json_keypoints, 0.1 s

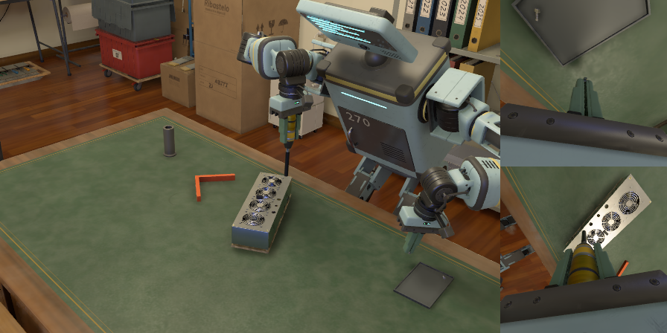R 520 0 268, 1 3 -100, 100 -9 1, 32. L 438 368 49, 4 -19 -98, 79 -60 14, 2. Base. Camera 1552 898 918, -61 -63 -48, -72 69 2
{"right": {"points": [519.1, -2.7, 387.7, 494.1, 2.9, 267.6, 546.3, -1.9, 267.9]}, "left": {"points": [433.6, 390.9, 167.0, 446.5, 362.0, 50.8, 429.4, 375.0, 47.7]}, "base": [0.0, 0.0, 0.000]}

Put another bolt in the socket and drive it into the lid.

{"right": {"points": [486.9, 27.9, 394.7, 477.3, 32.3, 274.7, 497.6, 30.5, 274.8]}, "left": {"points": [433.6, 376.1, 168.5, 449.3, 338.0, 55.3, 430.3, 343.7, 52.5]}, "base": [0.0, -0.2, 0.000]}
